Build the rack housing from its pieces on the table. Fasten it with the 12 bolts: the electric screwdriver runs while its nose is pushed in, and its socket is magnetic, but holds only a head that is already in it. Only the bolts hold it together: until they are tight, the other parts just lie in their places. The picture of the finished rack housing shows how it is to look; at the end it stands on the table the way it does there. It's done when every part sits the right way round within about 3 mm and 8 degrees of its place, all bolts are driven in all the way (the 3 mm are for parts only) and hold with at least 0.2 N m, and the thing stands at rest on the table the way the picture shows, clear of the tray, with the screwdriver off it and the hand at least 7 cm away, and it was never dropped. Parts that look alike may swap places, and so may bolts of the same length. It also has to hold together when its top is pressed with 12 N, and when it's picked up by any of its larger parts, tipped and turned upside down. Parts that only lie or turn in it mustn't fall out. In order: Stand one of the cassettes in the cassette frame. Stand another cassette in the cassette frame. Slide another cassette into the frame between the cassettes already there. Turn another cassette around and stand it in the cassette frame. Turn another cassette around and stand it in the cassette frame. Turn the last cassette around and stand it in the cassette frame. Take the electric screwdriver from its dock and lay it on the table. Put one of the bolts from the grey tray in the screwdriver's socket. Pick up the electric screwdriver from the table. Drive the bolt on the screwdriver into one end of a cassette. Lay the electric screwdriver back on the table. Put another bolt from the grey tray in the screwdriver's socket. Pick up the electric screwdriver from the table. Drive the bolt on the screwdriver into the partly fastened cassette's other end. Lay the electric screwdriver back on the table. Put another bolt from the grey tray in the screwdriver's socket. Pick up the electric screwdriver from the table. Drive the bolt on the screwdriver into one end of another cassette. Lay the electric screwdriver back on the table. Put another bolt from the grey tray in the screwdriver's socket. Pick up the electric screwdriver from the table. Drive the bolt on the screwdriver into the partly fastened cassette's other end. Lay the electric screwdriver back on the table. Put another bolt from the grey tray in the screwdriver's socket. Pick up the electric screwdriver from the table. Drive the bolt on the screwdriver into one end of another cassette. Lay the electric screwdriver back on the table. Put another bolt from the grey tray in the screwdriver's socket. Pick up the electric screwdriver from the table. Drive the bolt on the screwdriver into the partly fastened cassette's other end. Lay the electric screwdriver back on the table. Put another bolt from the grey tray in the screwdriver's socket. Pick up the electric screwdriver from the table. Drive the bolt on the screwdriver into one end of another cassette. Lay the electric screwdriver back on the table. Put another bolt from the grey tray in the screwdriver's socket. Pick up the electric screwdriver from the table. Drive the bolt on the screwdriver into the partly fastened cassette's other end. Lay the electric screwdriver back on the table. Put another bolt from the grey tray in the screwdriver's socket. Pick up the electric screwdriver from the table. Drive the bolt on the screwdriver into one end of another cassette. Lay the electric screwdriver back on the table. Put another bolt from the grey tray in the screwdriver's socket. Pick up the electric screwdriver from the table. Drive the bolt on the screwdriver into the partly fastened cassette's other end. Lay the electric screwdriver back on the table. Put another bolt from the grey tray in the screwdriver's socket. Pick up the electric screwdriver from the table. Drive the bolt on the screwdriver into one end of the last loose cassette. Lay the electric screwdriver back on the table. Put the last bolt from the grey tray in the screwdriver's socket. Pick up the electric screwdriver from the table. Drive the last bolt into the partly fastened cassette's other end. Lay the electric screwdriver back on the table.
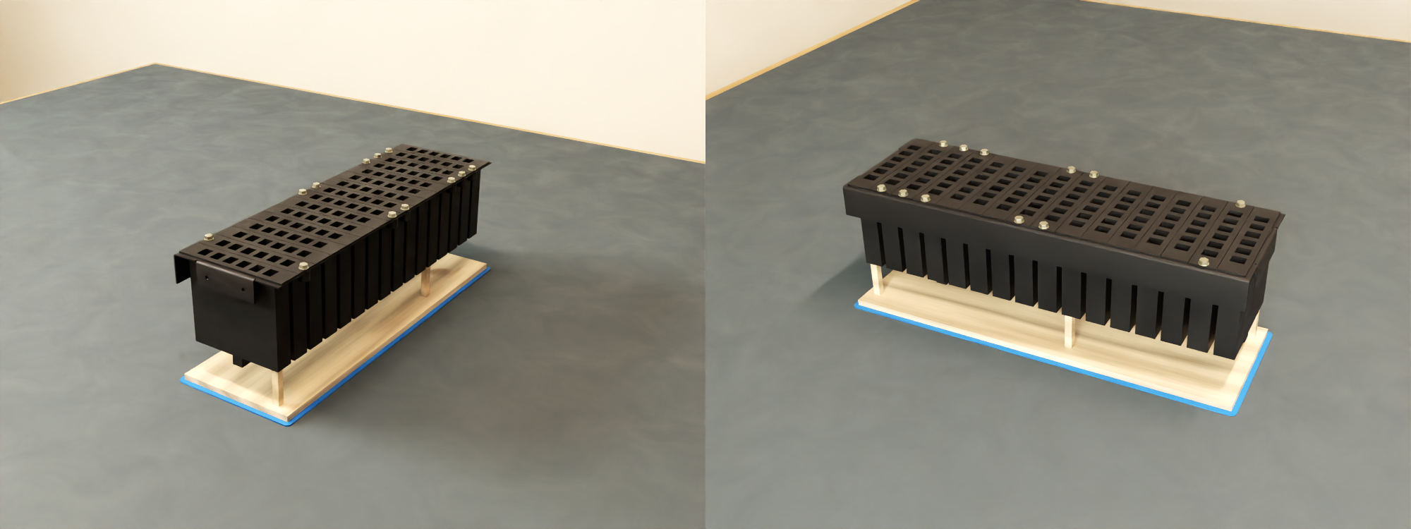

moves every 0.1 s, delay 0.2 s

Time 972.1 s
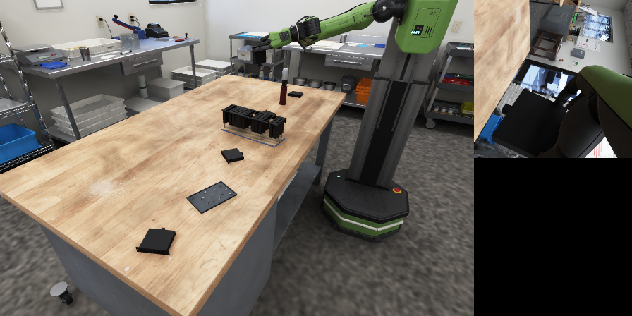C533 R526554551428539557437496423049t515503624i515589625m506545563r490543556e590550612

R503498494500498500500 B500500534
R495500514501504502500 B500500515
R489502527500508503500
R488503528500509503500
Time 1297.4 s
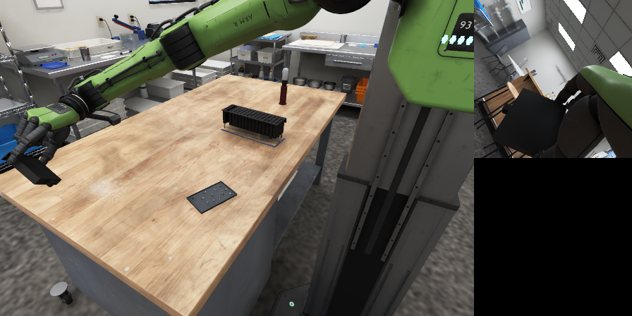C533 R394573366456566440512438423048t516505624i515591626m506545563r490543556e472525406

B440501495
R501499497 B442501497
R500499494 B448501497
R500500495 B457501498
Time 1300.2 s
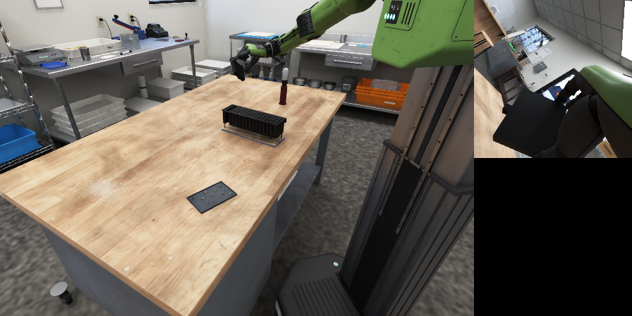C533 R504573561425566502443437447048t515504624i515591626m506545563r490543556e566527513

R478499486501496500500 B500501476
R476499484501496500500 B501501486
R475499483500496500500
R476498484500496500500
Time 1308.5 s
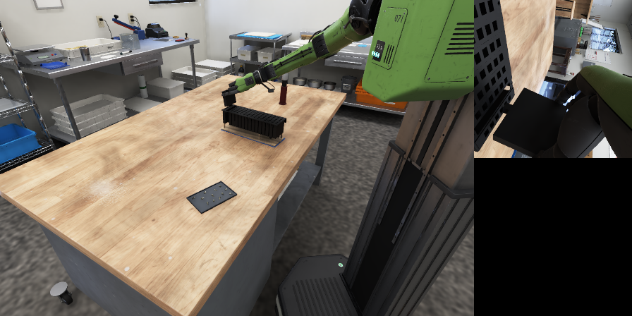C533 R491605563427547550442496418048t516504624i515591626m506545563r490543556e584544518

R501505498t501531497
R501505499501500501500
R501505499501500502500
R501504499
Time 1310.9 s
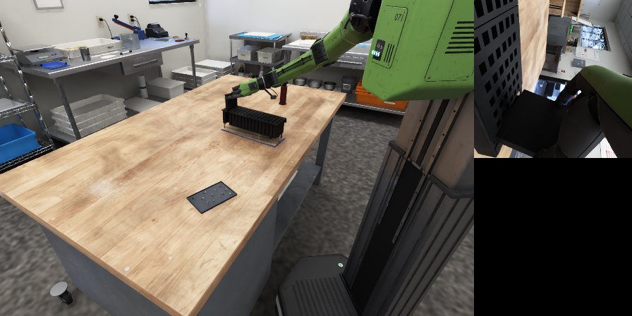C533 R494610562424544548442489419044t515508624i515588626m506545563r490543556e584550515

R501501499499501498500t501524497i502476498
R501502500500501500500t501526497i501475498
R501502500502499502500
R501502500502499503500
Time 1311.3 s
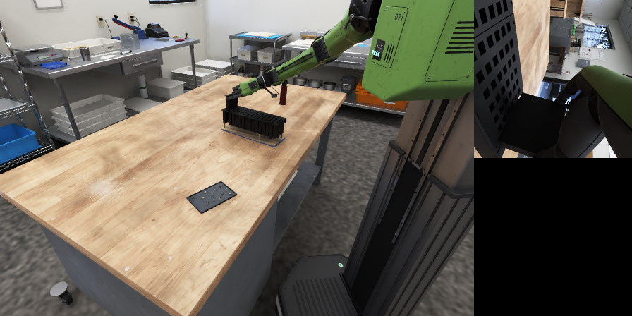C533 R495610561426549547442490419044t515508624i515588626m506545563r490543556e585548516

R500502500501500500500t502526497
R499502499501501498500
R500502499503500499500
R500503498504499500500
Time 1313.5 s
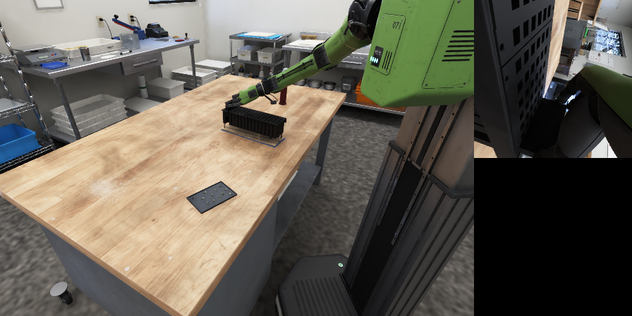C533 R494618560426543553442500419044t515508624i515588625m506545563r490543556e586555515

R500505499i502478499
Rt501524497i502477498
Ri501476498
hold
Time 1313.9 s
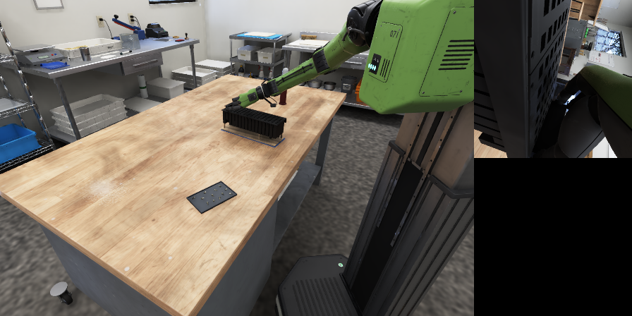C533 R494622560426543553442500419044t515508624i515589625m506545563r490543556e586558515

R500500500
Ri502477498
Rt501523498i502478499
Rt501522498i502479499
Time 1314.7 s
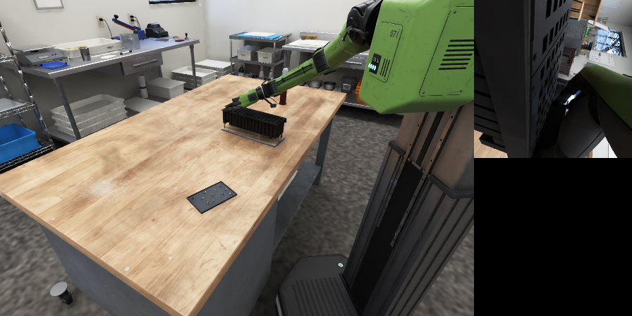C533 R494622560426543553442500419044t515508624i516588625m506545563r490543556e586558514

Rt500495500i500503500
R501500499499500498500t500493500i500507500m500499503r500499503
R502499498498499496500t499492500i499508500m500499505r500499505
R503499498497499496500m500500506r500498506
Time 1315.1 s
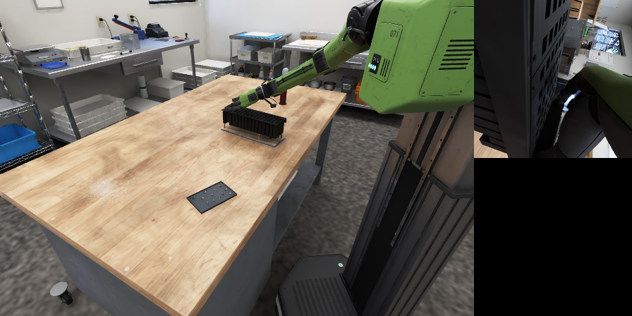C533 R494622560427543553442499419050t516503624i516591625m506545565r490542557e586558514

R503499498497500497500m500500506r500499505
R503499497498500497500t500501500i500498500m500500505r500499505
R503499497498500496500t500504501i500496501m500500501r500500502
R503499497498500496500m500500499r500500499
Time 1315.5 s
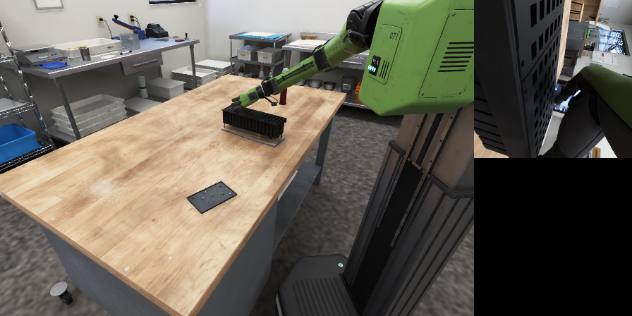C533 R496622559429549550442499419061t515495624i515600625m506544571r490540563e587555516

R503498498497500496500m500500498r500501498
R503496498496500496500t500499500i500501500r500500499
R503494498496500495500t500495499i500505499m500500501r500500501
R502491498495500493500t500490498i500508498m500500502r500500502
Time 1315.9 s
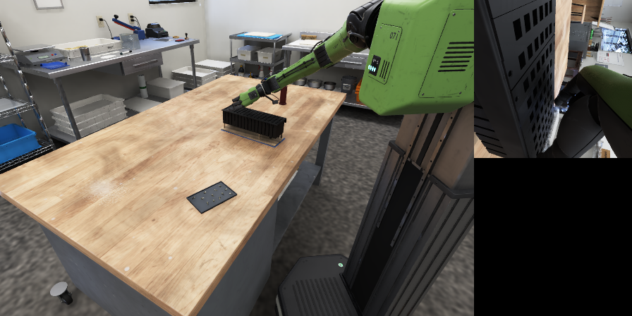C533 R497622558431554548442500418056t515499625i515596626m506544572r490540564e588552518

R501488498495500492500m500500502
R500486499494500491500
R500486499494500492500
R500491500497500495500
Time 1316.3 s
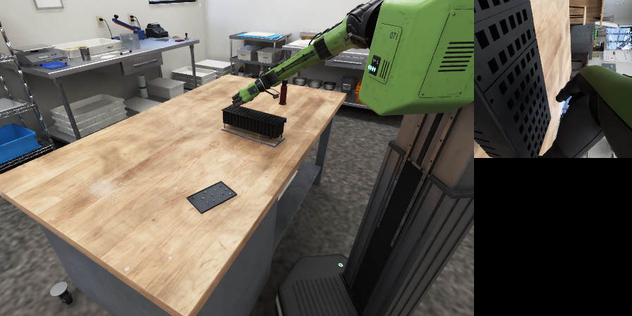C533 R498619557437564544442500418068t515490624i515603624m506544574r490540565e586544521

R500496500
hold
hold
hold
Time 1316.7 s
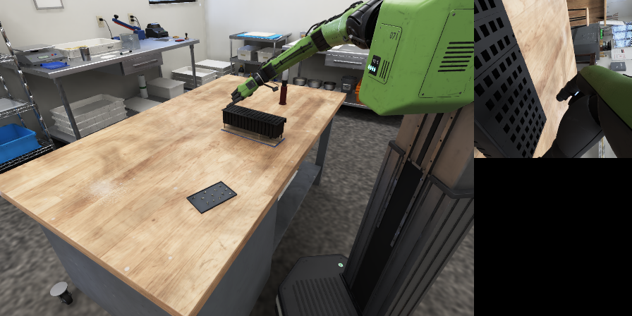C533 R498615557443571541442500418070t515489623i515604624m506544574r490541565e584537523

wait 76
Ri501501500
Ri502501500m500500506
Rt500499500i505501500m499504523
Ri507501500m498528544
Ri506501500m498551543
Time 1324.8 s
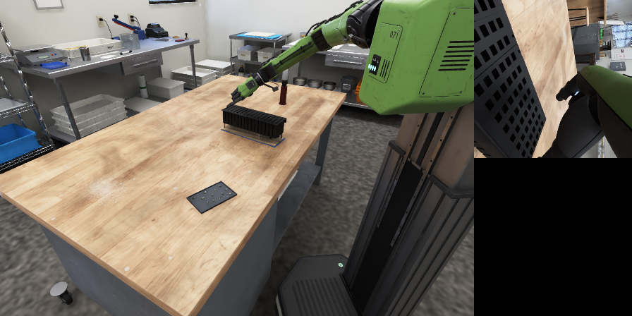C533 R498615557442571541442500418070t515489623i516605624m506543575r490541565e584537523

Rm501556525
Ri502503499m502532506
Rm502516499
hold
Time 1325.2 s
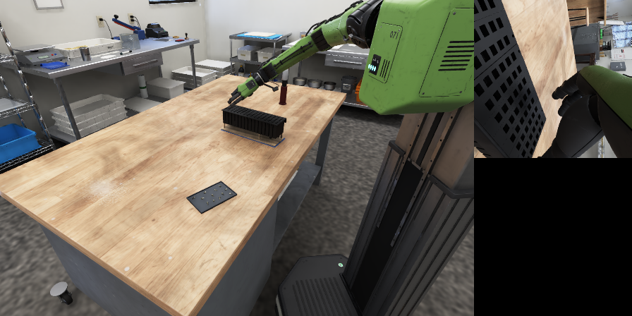C533 R498615557442571541442500418094t515488623i523604625m504590626r490541565e584537523

hold
hold
hold
hold
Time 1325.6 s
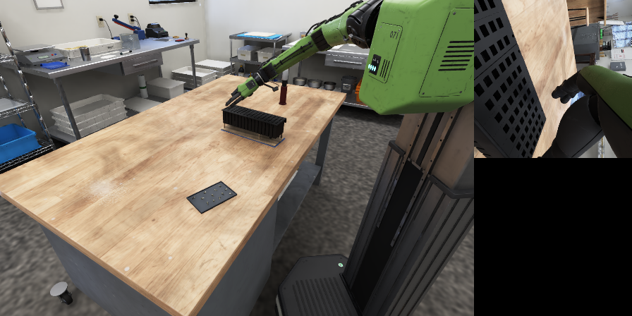C533 R498615557442571541442500418096t515488623i524604625m506606625r490541565e584537523

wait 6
R499497501499500501500t500508501i500492500m500490500
R497492502498499502500t500511501i500488500m500487500
R494485505497498504500t500515501i500488500m500487500
R492478507496497506500t500512500i500489500m500487500
R493475508495497507500t500512500i500494500m500489500
R494474507495497508500t500506500i500495500m500495500
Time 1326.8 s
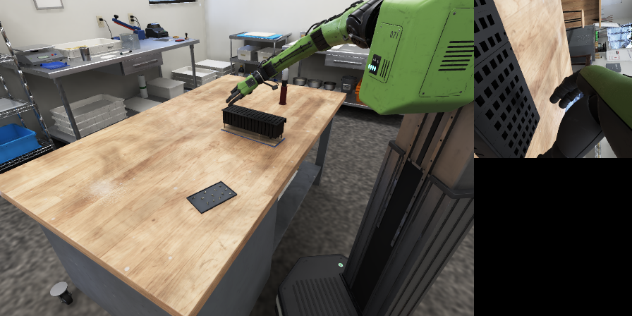C533 R497612558440570538443496418079t515499624i524592625m506593625r490541565e583537523

R495474506496496508500t500501500i500499500
R497474505496496507500t500502500i500498500m500499500r500500499
R498474504495496507500r500500498
R500475504495496507500
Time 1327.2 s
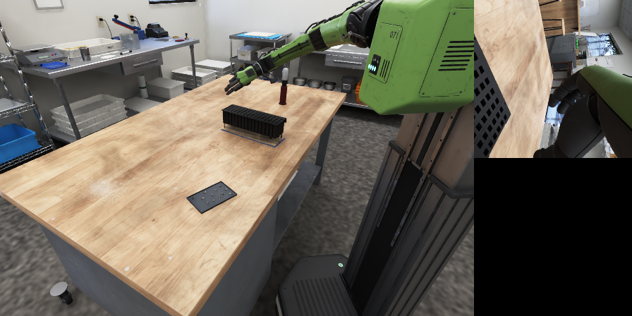C533 R494600561430565530449484416061t515509624i524585625m506584625r490541565e581537522

R502476504496496508500t500502500i500498500m500499500r500500498
R504476503496496508500t500502500m500498500
R505478502496496507500t500502500i500498500
R504479502497496506500t500499500m500500501r500500503
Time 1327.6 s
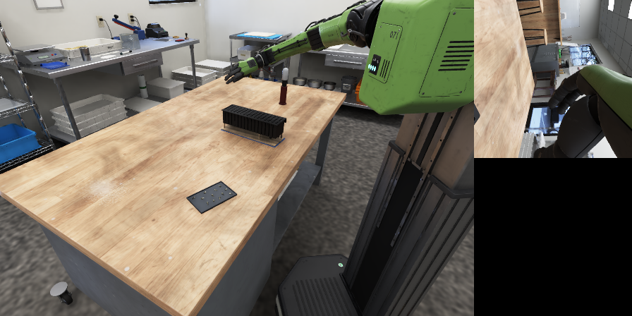C533 R493589562422559521456473414057t515511624i523584625m506583625r490541563e579537522

R504483501498497504500t500499500m500501500
R503488501499498503500
R503494500499499502500
R501498500
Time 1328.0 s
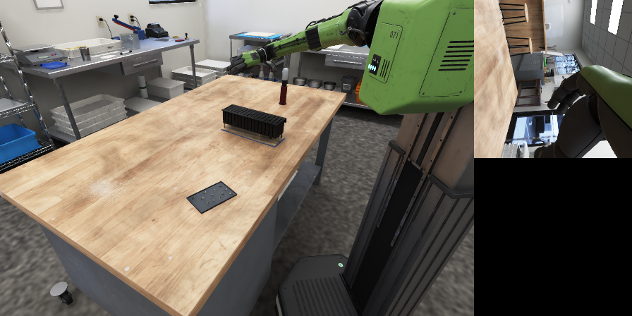C533 R495580563416553514464466413055t515512624i523582625m506582625r490540565e577537522

hold
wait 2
B500500501
R498499498 B500500506
R493499493500499500500 B500500515
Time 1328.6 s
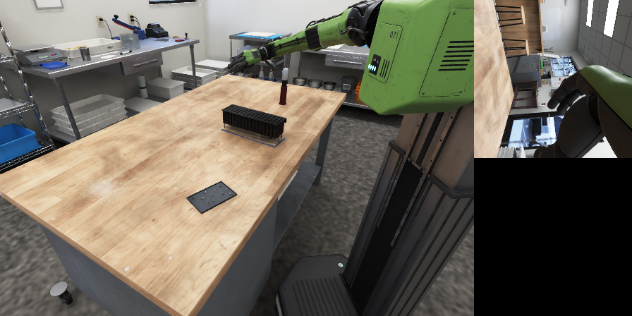C533 R496578563415552513465464413056t515512624i523582625m506583625r490541566e577537522

R485499486500498500500 B500500526
R479499480501497500500 B500500536
R478498477501496500500 B500500546
R481497476501497500500 B500500554
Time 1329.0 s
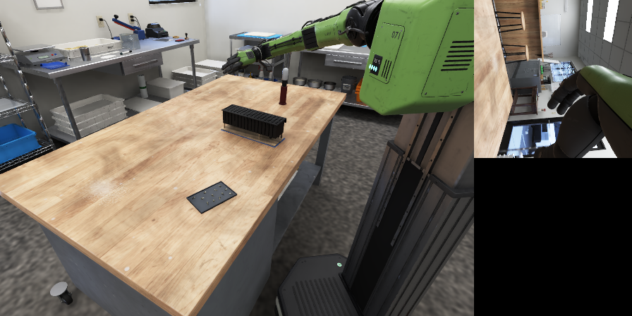C533 R486578555415552508470464412056t515512624i523582625m506583625r490541566e572537521

R485497477500497500500 B500500561
R489497479 B500500567
R491499481500498500500 B500500573
R493497482501498501500 B500500577
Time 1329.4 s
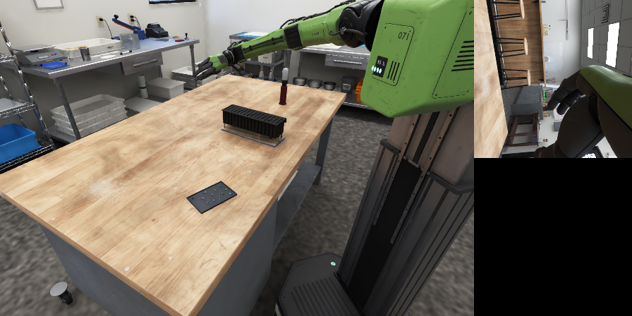C533 R456577523415551491489465407056t515512624i523582625m506583625r490541566e553535514

R496498485 B500500580
R498498489500499500500 B500500581
R500499493 B500500580
B500500579
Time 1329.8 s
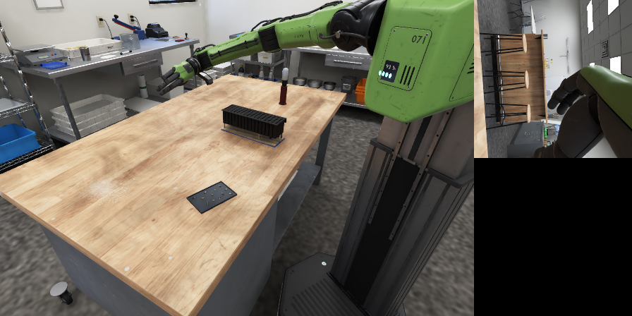C533 R430577478420551470513465407056t515512624i523582625m506583625r490541566e528534499

R500499501 B500500576
R500500505 B500500572
R500500509500501500500 B500500567
R499501513500501500500 B500500561
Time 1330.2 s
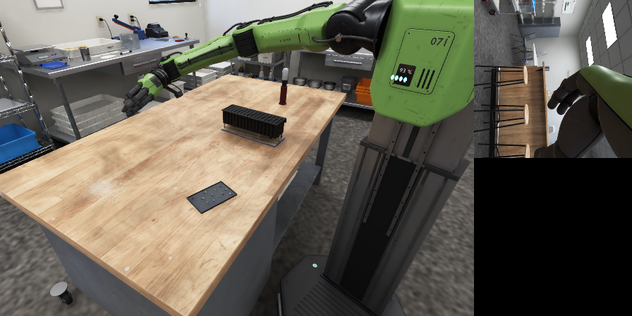C533 R417577432430551451535465413056t515512624i523582625m506583625r490541566e507534477

R498501517500502500500 B500500553
R497502520500502500500 B500500544
R496502524500503500500 B500500535
R496502527499503500500 B500500525
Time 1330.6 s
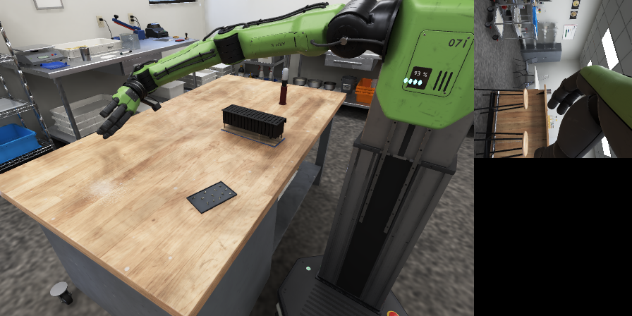C533 R413577401439551440549465420056t515512624i523582625m506583625r490541566e494535457

R496501529499503500500 B500500515
R496501530500503500500 B499500505
R497501529500503499500 B492500500
R498501523500503499500 B481500499
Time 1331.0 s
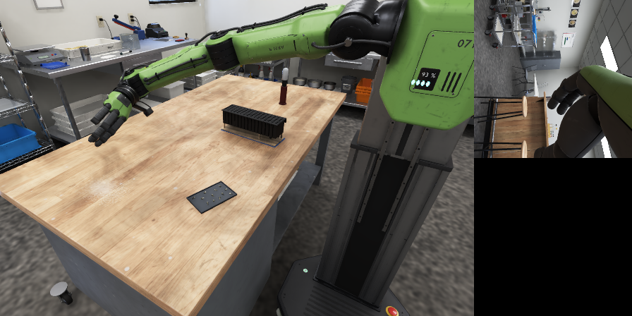C533 R410578397441551437552464422056t515512624i523582625m506583625r490541566e491537447

R500499515 B469500499
R502498508 B459500500
B449500500
R501500501 B442500500
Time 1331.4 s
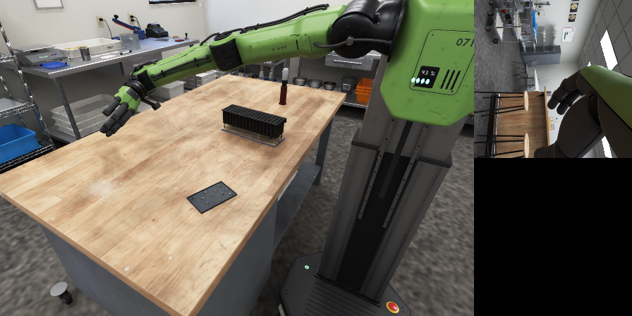C533 R413579412440552440549464420056t515512624i523582625m506583625r490541566e495537454

B437500500
B435500500
B434500500
B436500500
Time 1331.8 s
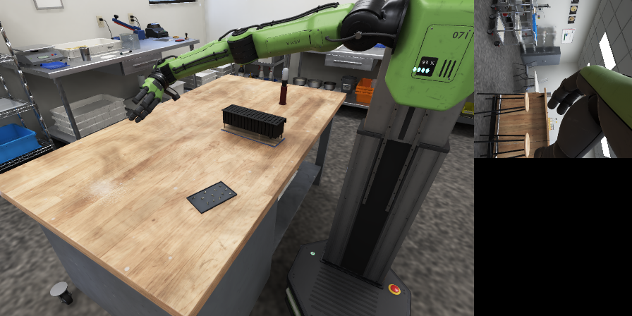C533 R426578433439552440549464420056t515512624i523582625m506583625r490541566e507537475

B441500500
B448500500
B455500500
B465500500
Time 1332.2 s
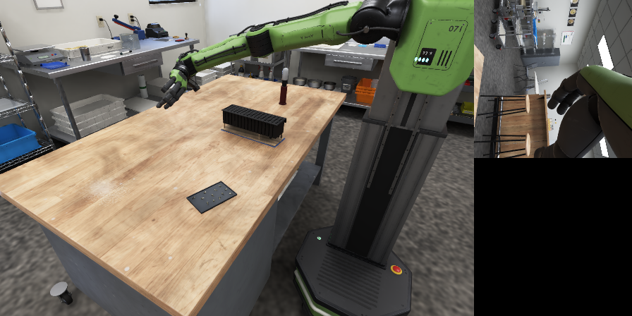C533 R440578457439552439549464421056t515512624i523582625m506583625r490541566e521538498

B477500500
B489500500
B497500498
R498501502500501500500 B500500491
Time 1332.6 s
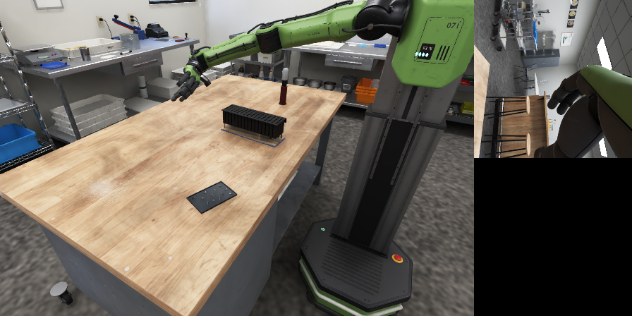C533 R449578471439551439549464421056t515512624i523582625m506583625r490541566e530538511

R499500512500502500500 B501500482
R501500523500503500500 B501500473
R502500527500503500500 B500500466
R503501526500503500500 B500500458
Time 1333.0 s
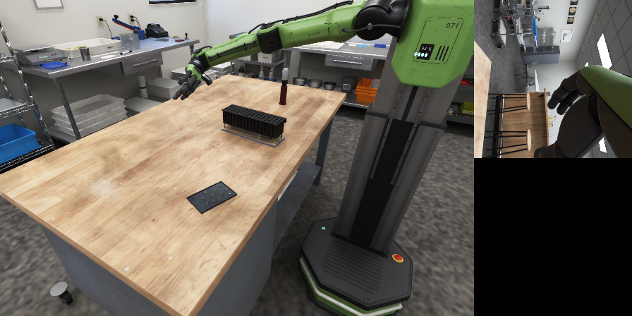C533 R448578478437552442546464419056t515512624i523582625m506583625r490541566e531538515

R504500524500503500500 B500500451
R505500523500504500500 B500500445
R506499521500504500500 B500500438
R507499519500503500500 B500500433
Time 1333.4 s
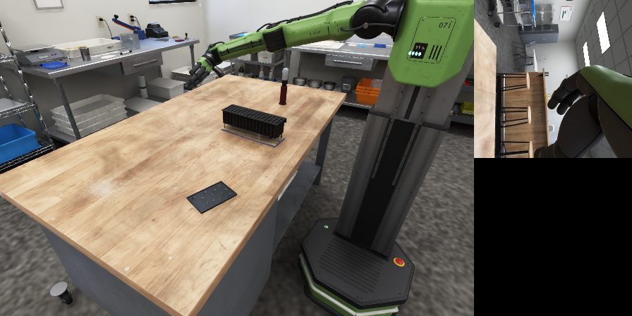C533 R454579513428552453532464412056t515512624i523582625m506583625r490541566e539539528

R508500517500503500500 B500500428
R508501515500502500500 B500500425
R507499512500502500500 B500500421
R506499509500502500500 B500500419
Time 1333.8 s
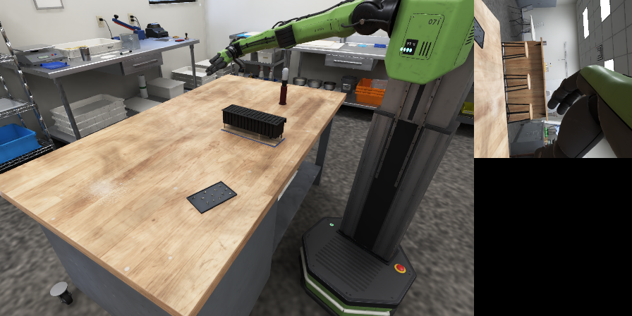C533 R472579558419552472509464407056t515512624i523582625m506583625r490541566e554540548

R506498507 B500500417
R506499504 B500500416
R504499502500501500500 B500500417
R501500501 B500500418
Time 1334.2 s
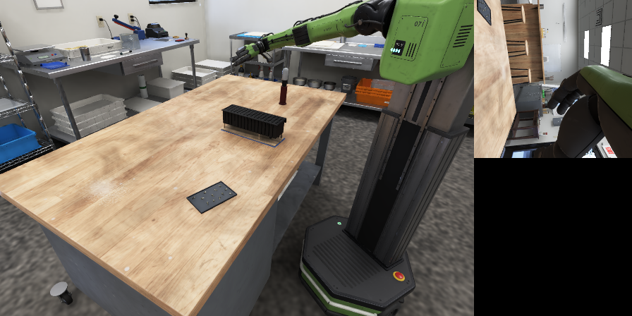C533 R503579602415552494484464408056t515512624i523582625m506583625r490541566e577541568

R498500499 B500500420
R496500497 B500500423
R494500496501499500500 B500500427
R492499495501498500500 B500500431
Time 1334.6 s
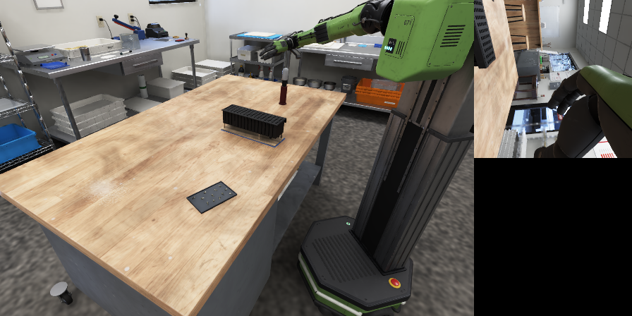C533 R542579633416552516462464415056t515512624i523582625m506583625r490541566e605541582

R489499495 B500500436
R486500494500498500500 B500500442
R484500494500498500500 B500500448
R482500493500497500500 B500500455
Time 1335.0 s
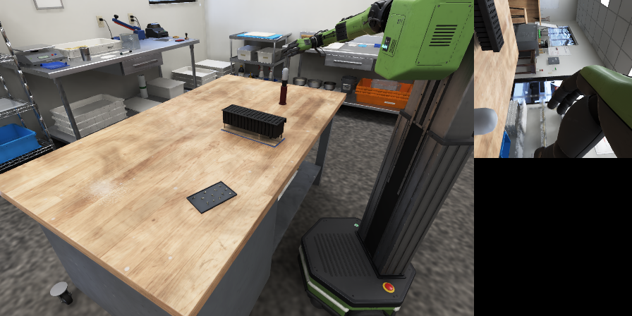C533 R576579650420551532447464424056t515512624i523582625m506583625r490541566e630541589

R480500493500497500500 B500500463
R478499493500497500500 B500500471
R476499493500497500500 B500500479
R475499492500497500500 B500500487
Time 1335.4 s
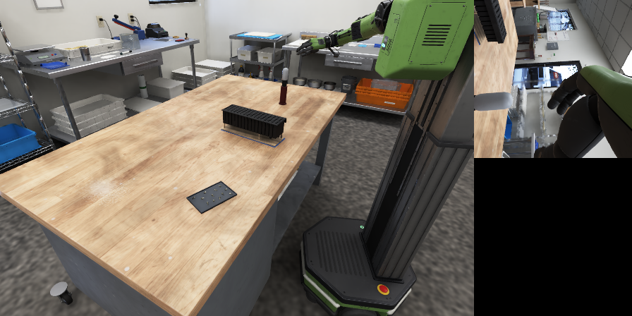C533 R595579656424551539439464429056t515512624i523582625m506583625r490541566e648540590

R475499491501497500500
R477499491501497500500
R482499492500498500500
R490499495500499500500
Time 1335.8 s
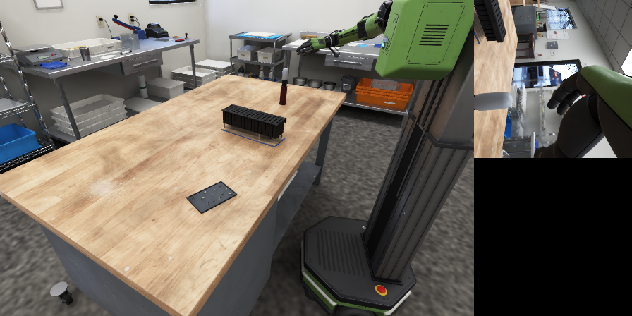C533 R593579656423551539440464429056t515512624i523582625m506583625r490541566e654538590

R496500497
R499500499
hold
hold
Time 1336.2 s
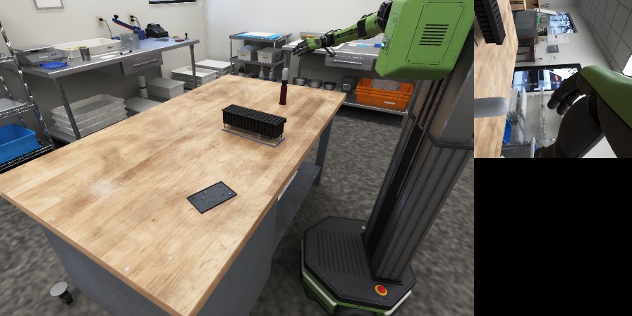C533 R587578653423551537441464427056t515512624i523582625m506583625r490541566e653537590

hold
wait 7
R500501498
R499506492502497499500
R497513486505493497500
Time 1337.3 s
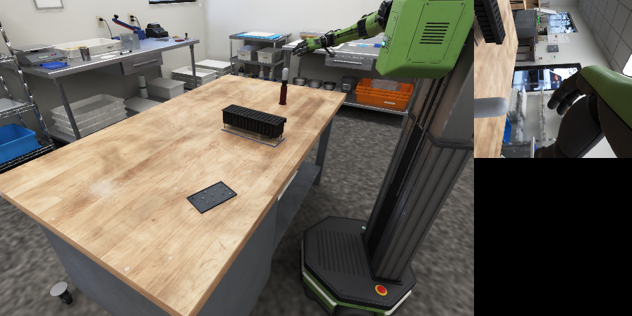C533 R587578653423551537441464427056t515512624i523582625m506583625r490541566e653537590

R497521482509491496500
R496527480512491495500
R495527483514493495500
R494525488514495496500
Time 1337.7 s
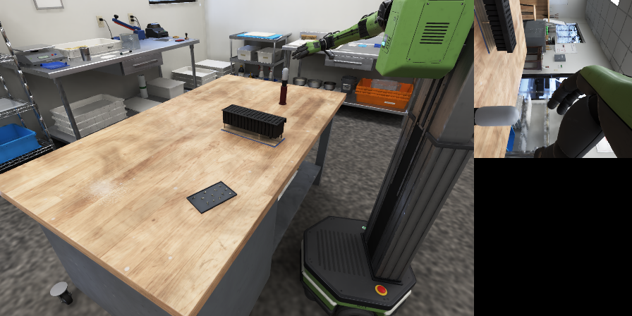C533 R586584648421551535446472420056t515512624i523582625m506583625r490541566e655537590

R495527489511498497500
R497531489508501498500
R500530490506502498500
R502527491505502498500
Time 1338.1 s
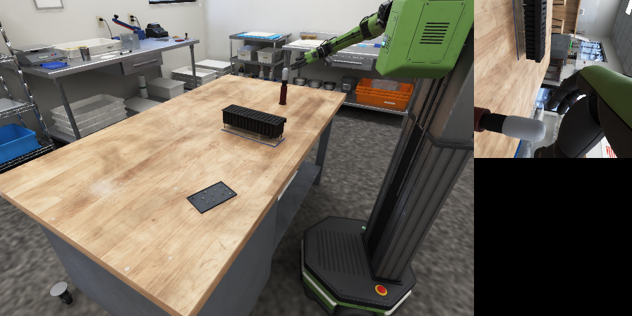C533 R584596642422549539452491413056t515512624i523582625m506583625r490541566e658538589

R502520493504502499500
R502514495502502499500
R501507498501501499500
hold
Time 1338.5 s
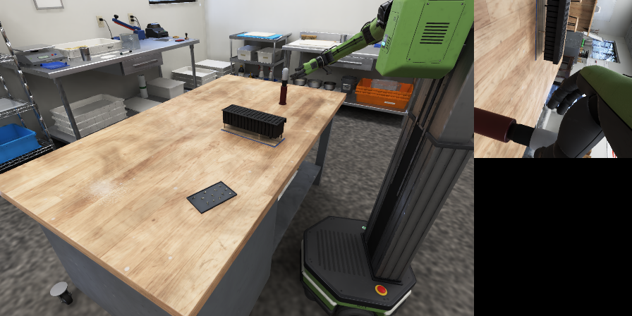C533 R584607639424547545449499414056t515512624i523582625m506583625r490541566e661543587

hold
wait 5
R497500500500501500500
R492499501500503501500
R487499503500505501500
